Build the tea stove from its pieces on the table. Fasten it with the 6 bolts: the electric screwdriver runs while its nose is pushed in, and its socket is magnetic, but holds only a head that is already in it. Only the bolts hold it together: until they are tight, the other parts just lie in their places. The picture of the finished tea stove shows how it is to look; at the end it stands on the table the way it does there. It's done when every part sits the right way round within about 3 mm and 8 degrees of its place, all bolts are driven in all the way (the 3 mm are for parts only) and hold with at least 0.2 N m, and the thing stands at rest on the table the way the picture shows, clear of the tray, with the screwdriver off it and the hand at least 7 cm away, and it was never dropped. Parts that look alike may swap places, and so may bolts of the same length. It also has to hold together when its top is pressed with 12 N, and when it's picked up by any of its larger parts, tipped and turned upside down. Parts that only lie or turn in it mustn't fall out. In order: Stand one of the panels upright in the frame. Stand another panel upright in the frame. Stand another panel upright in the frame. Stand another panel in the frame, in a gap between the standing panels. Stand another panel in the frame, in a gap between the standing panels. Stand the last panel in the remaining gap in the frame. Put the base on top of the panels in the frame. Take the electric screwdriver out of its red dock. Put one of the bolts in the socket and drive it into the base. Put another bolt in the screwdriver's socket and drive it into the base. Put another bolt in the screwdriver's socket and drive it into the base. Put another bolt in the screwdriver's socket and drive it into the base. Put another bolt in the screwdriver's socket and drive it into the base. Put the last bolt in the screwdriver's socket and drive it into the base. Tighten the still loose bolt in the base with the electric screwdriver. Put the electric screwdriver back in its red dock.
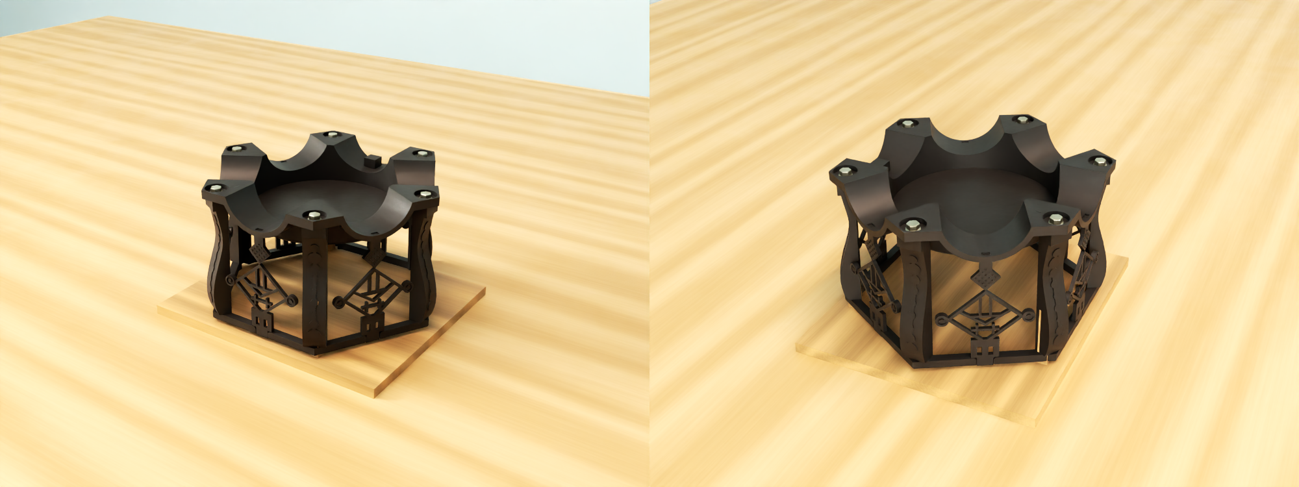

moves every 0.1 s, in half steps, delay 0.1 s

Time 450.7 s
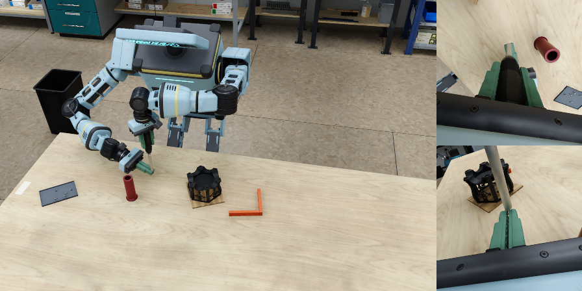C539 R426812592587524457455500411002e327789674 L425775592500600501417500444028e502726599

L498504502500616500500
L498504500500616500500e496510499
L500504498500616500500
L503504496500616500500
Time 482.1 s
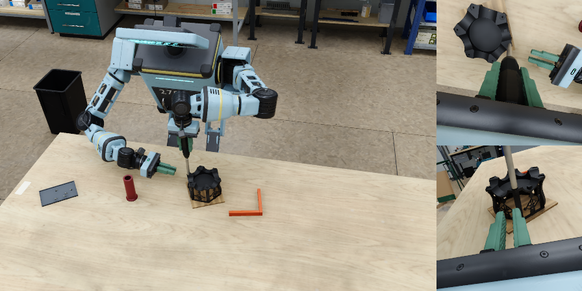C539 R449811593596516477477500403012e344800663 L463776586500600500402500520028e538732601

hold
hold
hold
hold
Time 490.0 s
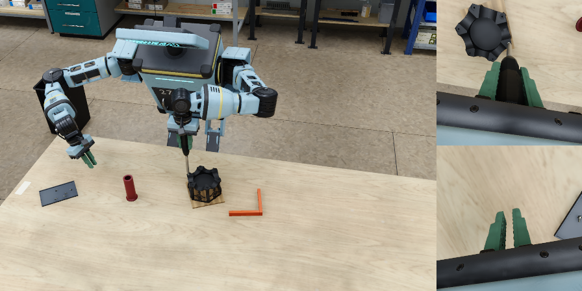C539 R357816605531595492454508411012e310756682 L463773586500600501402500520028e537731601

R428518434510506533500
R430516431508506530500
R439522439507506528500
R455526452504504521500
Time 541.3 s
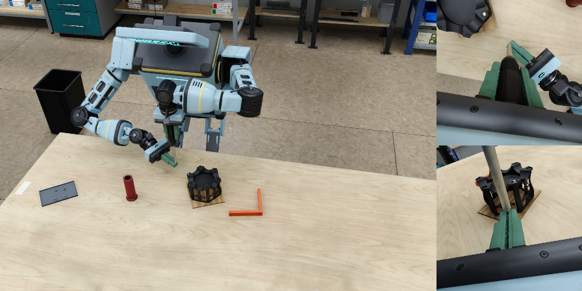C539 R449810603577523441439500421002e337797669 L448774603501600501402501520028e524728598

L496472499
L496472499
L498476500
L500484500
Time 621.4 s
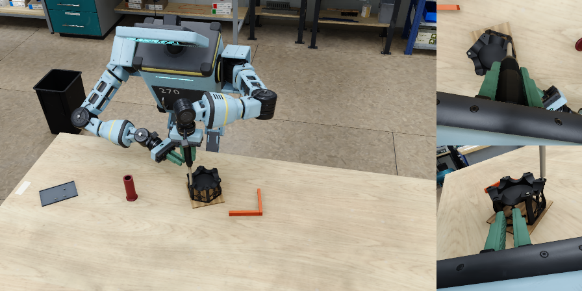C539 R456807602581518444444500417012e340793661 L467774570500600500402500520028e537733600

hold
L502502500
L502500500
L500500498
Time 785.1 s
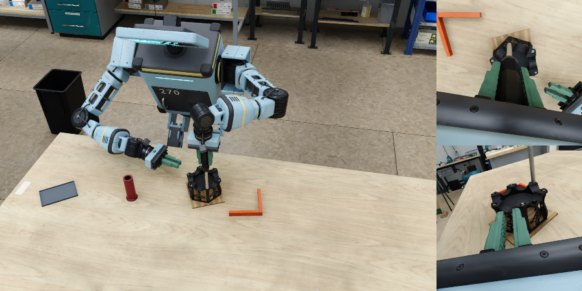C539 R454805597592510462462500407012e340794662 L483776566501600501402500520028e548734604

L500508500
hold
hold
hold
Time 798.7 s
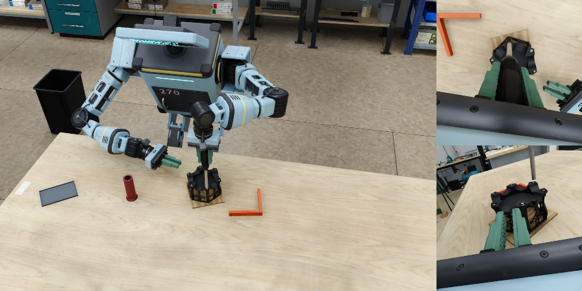C539 R454805596592510462462500407012e340794662 L483773566500600500402500520028e548733605

L495476503
L490462510
L479454522
L464452536e482460498
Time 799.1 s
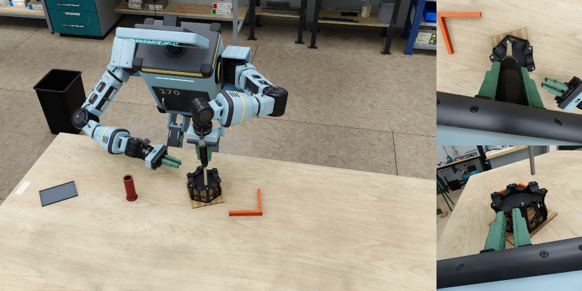C539 R454805596592510462462500407012e340794662 L482769567500600500402500520028e547731604

Re498496498 L453462548e478454500
L446478556
L450506557502500498500
L453524552
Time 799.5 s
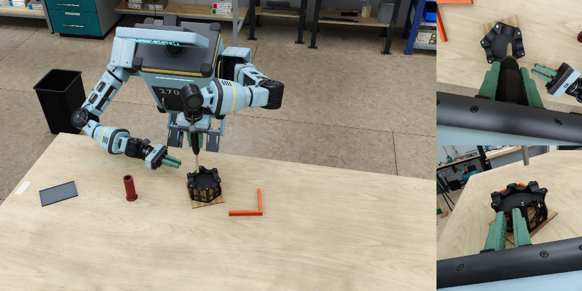C539 R454805597592510462462500407012e340794662 L473762577500600500402500520028e543724604

L461544541
L472548527
L483538513e493512494
L493524505
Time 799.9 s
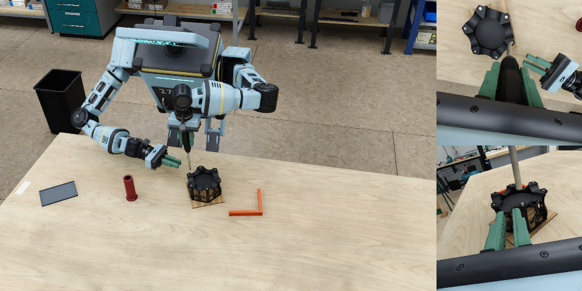C539 R454805596592510462462500407012e340794661 L464770586501600501402500520028e538727602

L498510502
hold
hold
hold
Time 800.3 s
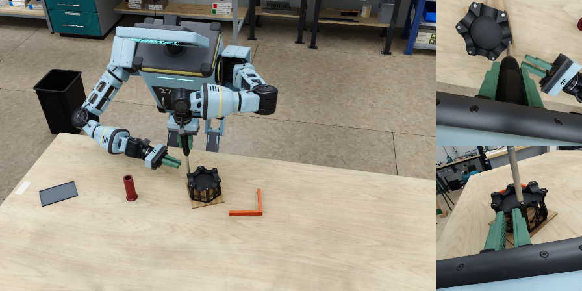C539 R454805596592510462462500407012e340794662 L463773586500600501402500520028e538728601

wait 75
L500500500
L500502498
L498504498
L498506498
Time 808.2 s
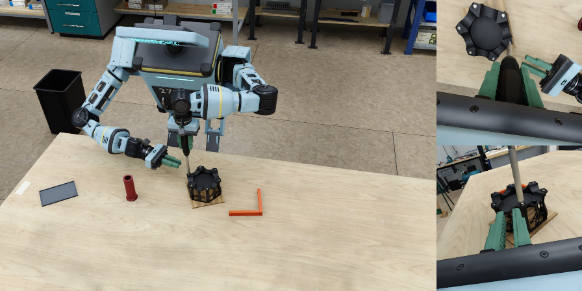C539 R454805596592510462462500407012e340794662 L463774586501600501402500520028e538728601

L498506498
L500506498
L500504500
L500504502
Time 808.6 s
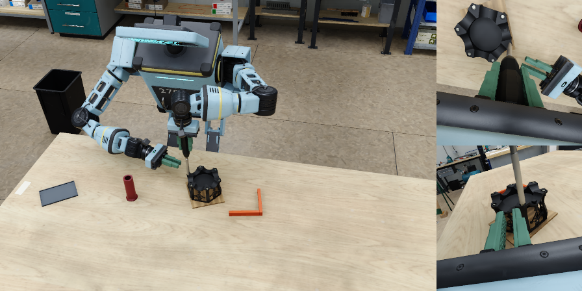C539 R454805596592510462462500407012e340794662 L463775586500600501402500520028e538729601

L500506502
hold
hold
hold
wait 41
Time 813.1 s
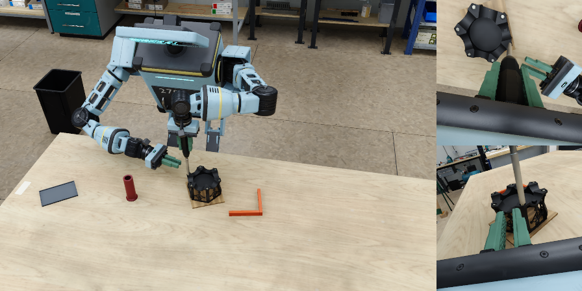C539 R454805596592510462462500407012e340794662 L463775586501600500402500520028e538729601

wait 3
L500506502
hold
hold
L502508500
hold
L500506500
L500506500
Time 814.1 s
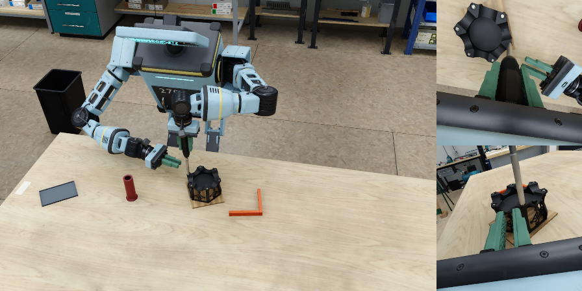C539 R454805596592510462462500407012e340794662 L463775586500600501402500520028e538729601

hold
hold
L500506500
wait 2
L500508500
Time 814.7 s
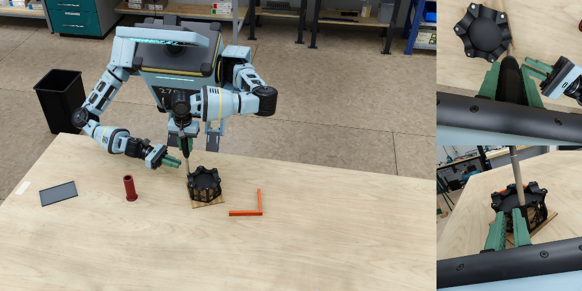C539 R454805596592510462462500407012e340794662 L463776586500600501402500520028e538729601

hold
hold
hold
hold
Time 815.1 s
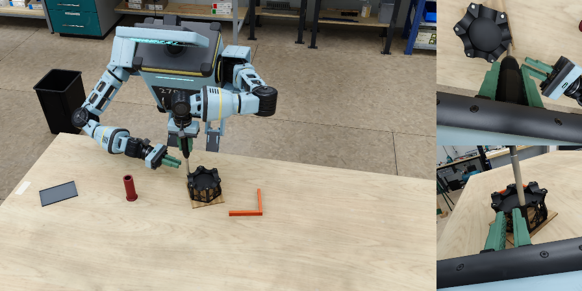C539 R454805596592510462462500407012e340794662 L463776586500600501402500520028e538730601

hold
hold
L500508500
hold
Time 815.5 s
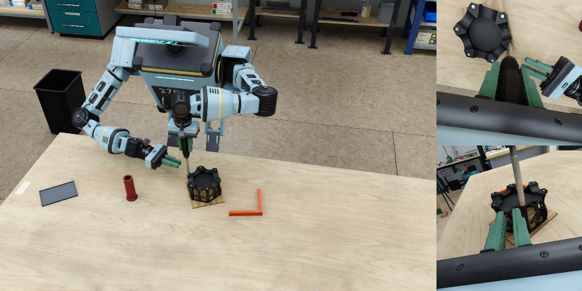C539 R454805596592510462462500407012e340794662 L463776586501600501402500520028e538730601

hold
hold
hold
hold
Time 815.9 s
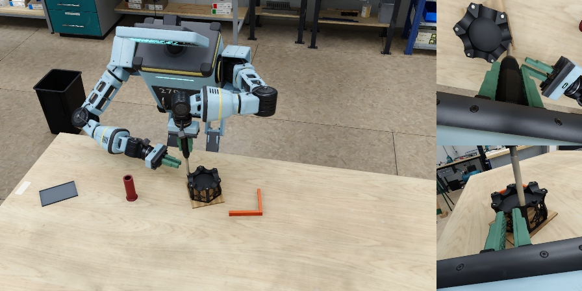C539 R454805596592510462462500407012e340794662 L463776586501600501402500520028e538730601

Le488594487
hold
L502508498
L502506500
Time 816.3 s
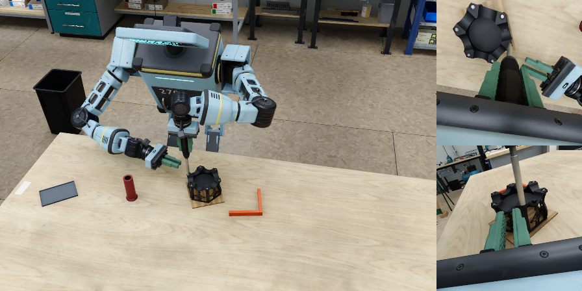C539 R454805596592510462462500407012e340794661 L463776586501600501402500521028e536740599

hold
hold
hold
L500508500
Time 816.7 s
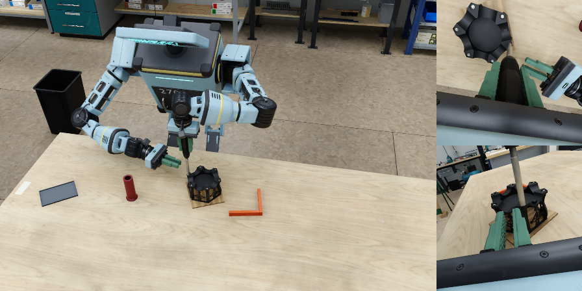C539 R454804596592510462462500407012e340794661 L463776586500600500402500520028e536741600

hold
hold
hold
hold
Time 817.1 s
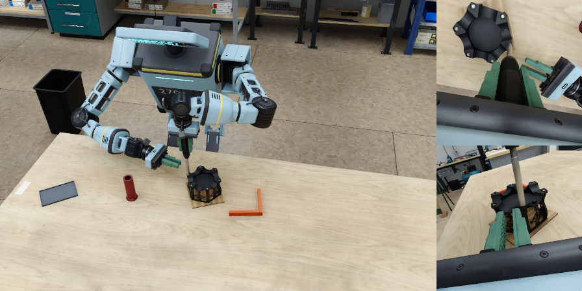C539 R454805596592510462462500407012e340794661 L463776586500600501402500520028e536741600

Le496520499
hold
hold
L500506500e504492501
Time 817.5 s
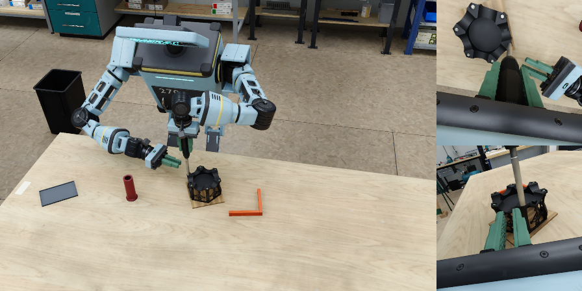C539 R454805596592510462462500407012e340794662 L463776586500600501402500520028e536743599

L500504500
L502502500e506484501
L500500500
L500496500e504482503
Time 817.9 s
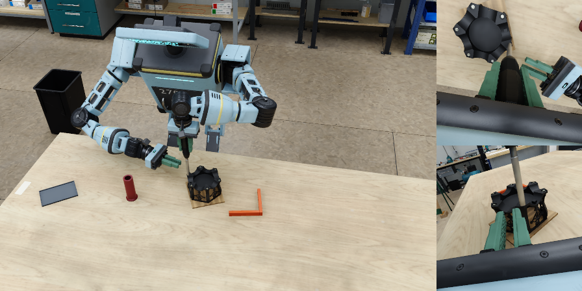C539 R454805596592510462462500407012e340794661 L463776586500600501402500520028e536741600

L500494502e504478503
L500490502
L500486502e502484500
Re498498498 L500484502
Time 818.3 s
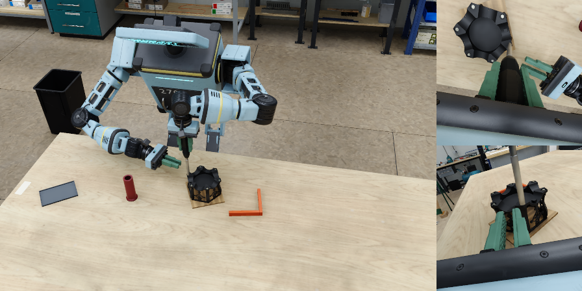C539 R454805596592510462462500407012e340794662 L463776586501600501402501520028e537737600

L500488500
hold
L502502500
hold
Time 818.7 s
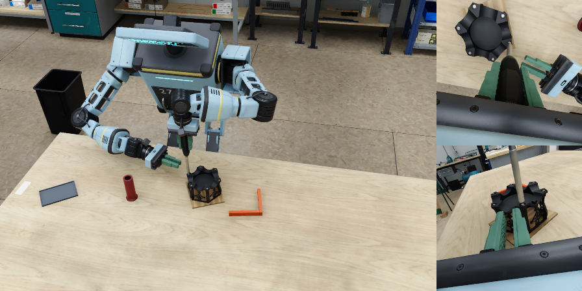C539 R454805596592510462462500407012e340794661 L463774586501600501402500520028e537735600

hold
L500498500
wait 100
R498500500500500500528
R491494502 L498492500
R481488504 L498486500e500484502
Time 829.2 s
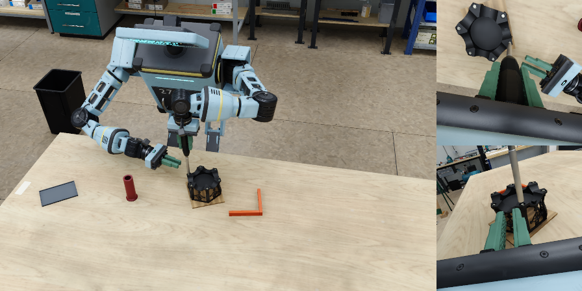C539 R453804596592510462462500407012e340794661 L463774586501600501402500520028e537735600

R463476509 L498470502e499466504
R450468514 L500454502
R454472513 L500442502e496452507
R470480506 L500440500e498444512
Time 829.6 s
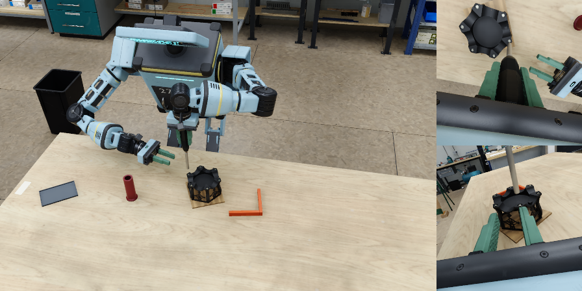C539 R445799599592510462462500408038e334791666 L463766586500600501402500520028e536729601

R485488501 L500450500
L502468500
L500480500
hold
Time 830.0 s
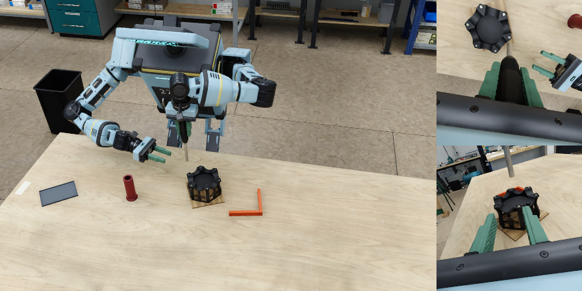C539 R442797599592510462462500407040e331790668 L463757586500600501402500521028e536721602

L500498500
hold
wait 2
B500496500
B500489500
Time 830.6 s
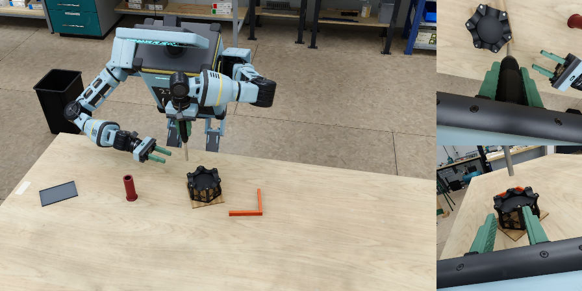C539 R442797599592510462462500407040e331790668 L463757586500600501402500521028e536721602

B500482500
B500476500
B500471499
B500469499
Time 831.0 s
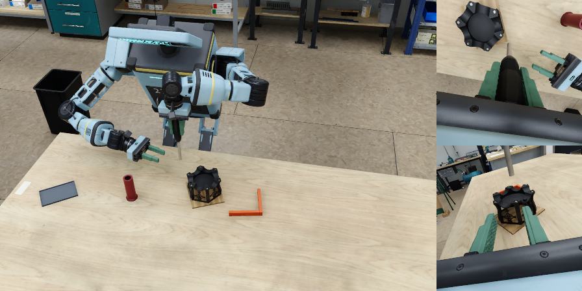C539 R433797601592510462462500407040e324790669 L455757588500600501402500521028e529721604

B500469500
B499471500
B499475500
B500482499
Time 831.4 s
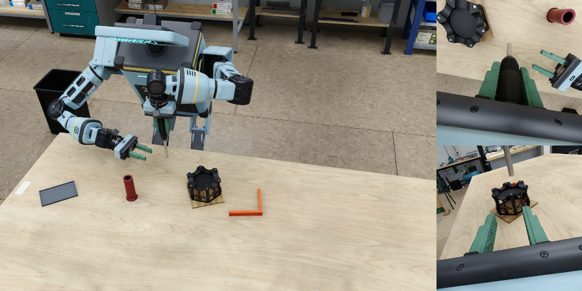C539 R420797604592510462462500408040e311790672 L441757591501600501402500521028e515721607

B500489500
hold
hold
hold
